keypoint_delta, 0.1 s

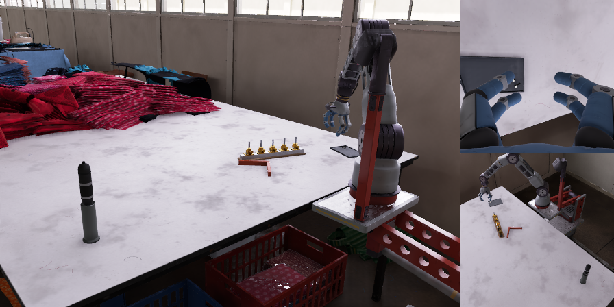R 516 549 1961, -11 99 14, -47 -17 87, 62, tips 18 -44 146, 18 34 135, -18 35 136, -18 -35 136. Base. Camera 635, 1 33 94, 100 -2 0

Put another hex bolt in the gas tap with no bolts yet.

R505514494474495493538510483t500508489i500490495m500490494r500510494
